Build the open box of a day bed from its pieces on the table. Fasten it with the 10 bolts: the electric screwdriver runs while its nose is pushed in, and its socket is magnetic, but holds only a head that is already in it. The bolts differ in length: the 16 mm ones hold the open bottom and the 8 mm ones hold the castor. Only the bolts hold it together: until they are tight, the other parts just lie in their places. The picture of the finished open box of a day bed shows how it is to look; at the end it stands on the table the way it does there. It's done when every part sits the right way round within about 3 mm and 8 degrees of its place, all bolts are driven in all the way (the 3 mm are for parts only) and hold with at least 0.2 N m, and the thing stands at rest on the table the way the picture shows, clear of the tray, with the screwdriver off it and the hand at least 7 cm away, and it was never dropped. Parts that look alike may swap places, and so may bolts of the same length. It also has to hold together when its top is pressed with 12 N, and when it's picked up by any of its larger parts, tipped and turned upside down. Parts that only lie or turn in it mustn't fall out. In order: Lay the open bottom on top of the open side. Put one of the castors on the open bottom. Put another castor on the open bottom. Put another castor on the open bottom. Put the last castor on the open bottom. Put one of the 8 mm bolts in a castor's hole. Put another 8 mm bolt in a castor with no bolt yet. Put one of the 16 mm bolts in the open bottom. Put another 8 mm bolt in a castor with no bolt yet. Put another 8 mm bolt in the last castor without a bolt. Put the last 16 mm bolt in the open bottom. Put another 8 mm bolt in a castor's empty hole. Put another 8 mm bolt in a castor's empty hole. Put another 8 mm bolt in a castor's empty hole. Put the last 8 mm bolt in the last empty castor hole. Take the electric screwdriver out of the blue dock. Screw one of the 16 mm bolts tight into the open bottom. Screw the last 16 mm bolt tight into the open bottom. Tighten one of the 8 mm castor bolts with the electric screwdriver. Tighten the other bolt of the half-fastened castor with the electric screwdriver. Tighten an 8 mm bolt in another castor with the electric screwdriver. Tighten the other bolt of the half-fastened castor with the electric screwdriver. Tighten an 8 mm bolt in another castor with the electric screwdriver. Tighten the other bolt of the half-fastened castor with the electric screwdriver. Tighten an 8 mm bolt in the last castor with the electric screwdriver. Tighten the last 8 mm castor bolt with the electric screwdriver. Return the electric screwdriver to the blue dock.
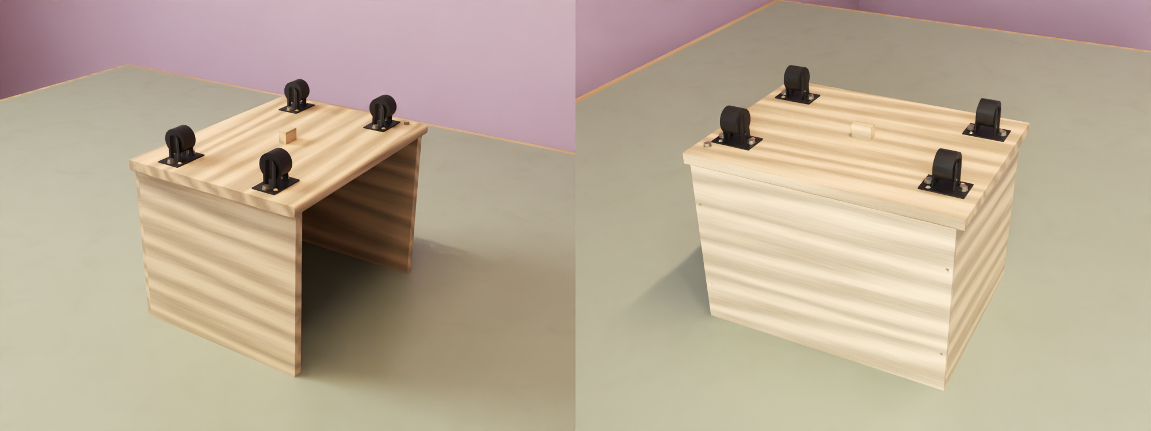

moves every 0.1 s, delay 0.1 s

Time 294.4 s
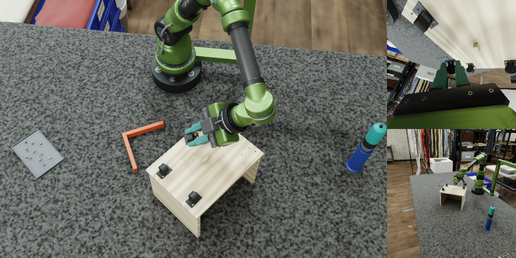C558 R498722383433574506528533410021e512657448

R548496494480476505500e492491516
R551498496480477503500e494493511
R549501499482479502500e497497506
R542506501486482500500e499499501
R531510501490487499500
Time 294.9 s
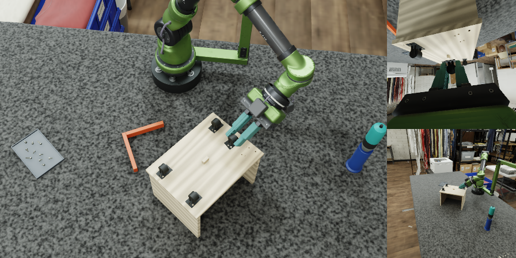C558 R524721381436561453563506423021e509653456

R518513500494493499500e502503493
R509513500497497500500
R502510500
R500506500
hold
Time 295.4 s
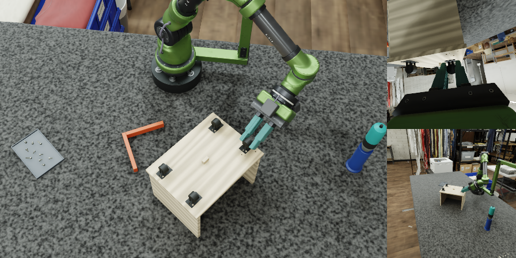C558 R531727382442557442570500429021e510654454

hold
R500500500
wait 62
R500501500
R499504498500499501500
R498508497
R499507498501500501500
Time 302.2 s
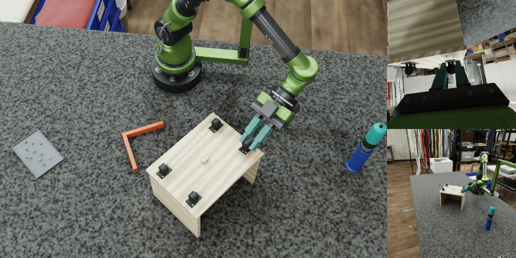C558 R531728381442557442571500429021e510655453

R500504499
R501502500
R500502500
R500502500
R500503500
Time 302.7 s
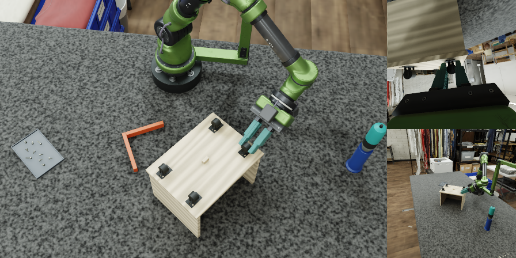C558 R531731381441557443571502429021e511656452

hold
hold
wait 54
R500501500500500500515
R500501500500500500513
hold
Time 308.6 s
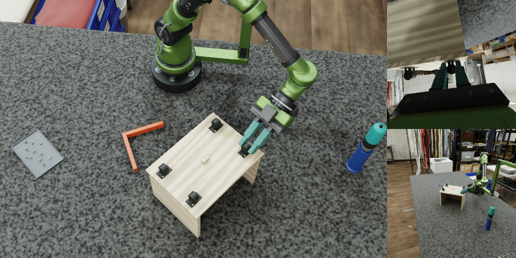C558 R531731381441557443570502429021e512656452

hold
hold
hold
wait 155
R500498500
R501495500
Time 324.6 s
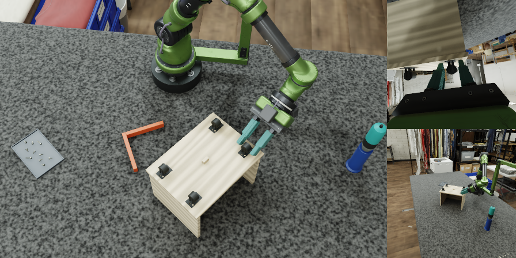C558 R531731381441557443570502429034e512656452

R501489501
R501483501
R495478497503499503500
R487475491507498506500
R476478484511497510500
